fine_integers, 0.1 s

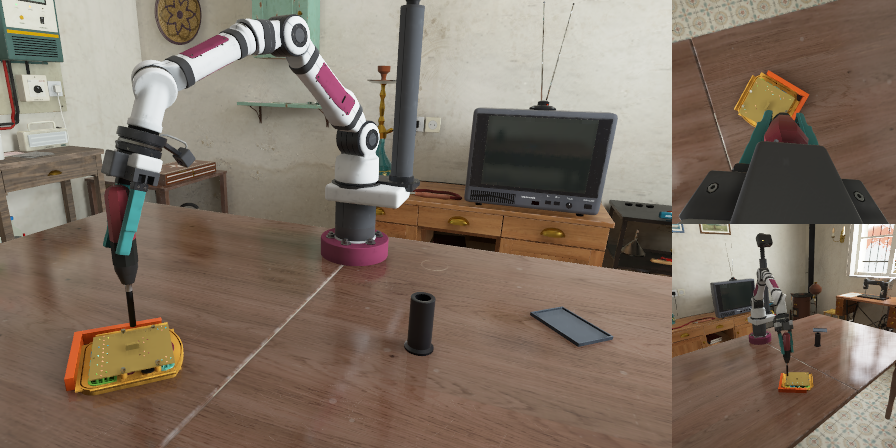R 541 -195 177, 32 -11 -94, -34 -94 0, 33. Camera 1018 343 416, -89 -34 -30, -37 93 2
54087,-19462,17663,29921,-5265,5254,3344

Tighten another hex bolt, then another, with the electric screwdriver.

54532,-20298,17763,29913,-5247,5255,0
